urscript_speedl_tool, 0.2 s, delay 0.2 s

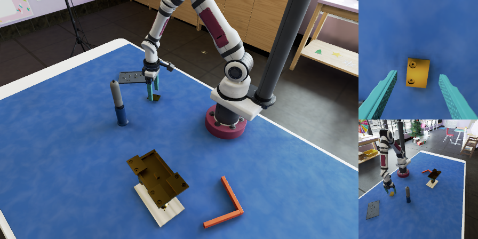R -104 687 819, -1 100 0, -27 0 -96, 68. Camera 724, 2 73 69, 100 -2 0

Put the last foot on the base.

speedl(in_tool([0.005, 0.001, 0.043, 0.00, 0.00, 0.00]), a=5)
rq_move(96)
